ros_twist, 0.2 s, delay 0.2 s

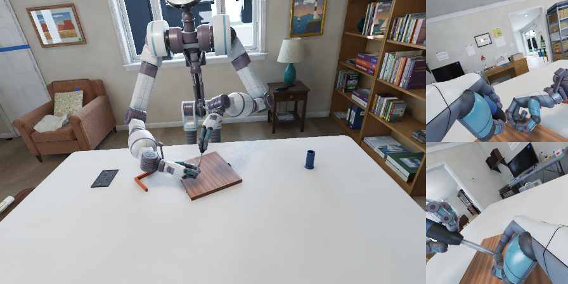R 583 31 62, -46 80 -39, 87 49 -2, 0, tips 25 49 133, 28 66 136, 9 56 80. L 541 67 179, 34 -30 -89, -93 4 -37, 21, tips 21 -36 153, 33 -79 154, 9 -77 154. Base. Camera 1546 199 760, -87 -7 -49, -4 100 -9

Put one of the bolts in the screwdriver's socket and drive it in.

right_twist: {linear: {x: 0.000, y: 0.000, z: 0.000}, angular: {x: 0.00, y: 0.00, z: 0.00}}
right_gripper: {position: 0.000}
right_thumb: {thumb_x: 0.000, thumb_y: 0.000, thumb_z: 0.000}
right_index: {index_x: -0.002, index_y: 0.007, index_z: -0.001}
right_middle: {middle_x: 0.000, middle_y: -0.001, middle_z: 0.006}
left_twist: {linear: {x: 0.000, y: 0.000, z: 0.000}, angular: {x: 0.00, y: 0.00, z: 0.00}}
left_gripper: {position: 0.007}
left_thumb: {thumb_x: 0.000, thumb_y: 0.000, thumb_z: 0.000}
left_index: {index_x: 0.000, index_y: 0.000, index_z: 0.000}
left_middle: {middle_x: 0.000, middle_y: 0.000, middle_z: 0.000}
cmd_vel: {linear: {x: 0.000, y: 0.000}, angular: {z: 0.00}}
